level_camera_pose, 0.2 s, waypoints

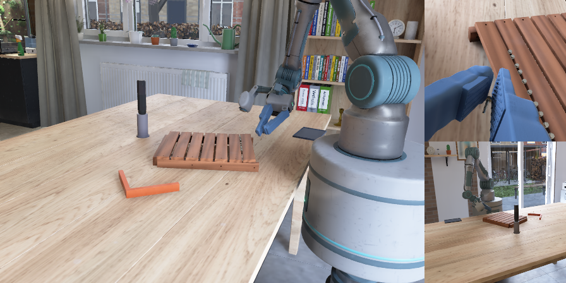R 166 321 1084, -42 62 -66, -83 3 56, 5. Base. Camera 405, 1 32 95, 100 -3 0
R542580521458562434417503556005 B500500500

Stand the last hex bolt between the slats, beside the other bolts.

R526583500505540408400501495002
